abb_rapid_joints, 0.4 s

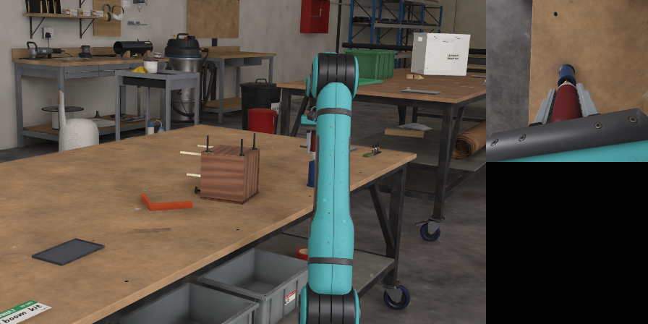R joints 61 18 85 0 78 5, 435 -678 130, 0 0 -100, 91 41 0, 35. Base. Camera -501 1337 555, 51 -83 -21, -85 -53 3
MoveAbsJ [61.1,17.9,84.6,0.3,77.6,4.8], vmax, fine, tool0;
g_MoveTo 35.0;
Set_base [0.0,0.0,0.0];

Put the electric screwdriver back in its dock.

MoveAbsJ [61.1,18.1,85.4,0.3,76.6,4.8], vmax, fine, tool0;
g_MoveTo 0.0;
Set_base [0.0,0.2,0.0];
